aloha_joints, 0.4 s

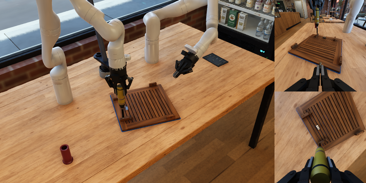R joints 2 20 -26 104 10 57 -84, 430 -182 967, 1 1 -100, 79 61 2, 33. L joints -65 73 -62 118 3 37 105, 401 227 866, -1 -88 -48, -100 0 1, 2. Camera 1337 -752 1770, -64 47 -61, 62 79 -4
[-1.136, 1.270, -1.087, 2.056, 0.046, 0.646, 1.840, 0.02, 0.031, 0.353, -0.451, 1.819, 0.173, 0.993, -1.460, 0.38]

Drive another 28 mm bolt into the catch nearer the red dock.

[-1.136, 1.270, -1.087, 2.056, 0.046, 0.646, 1.840, 0.00, 0.025, 0.360, -0.450, 1.825, 0.171, 0.981, -1.453, 0.27]
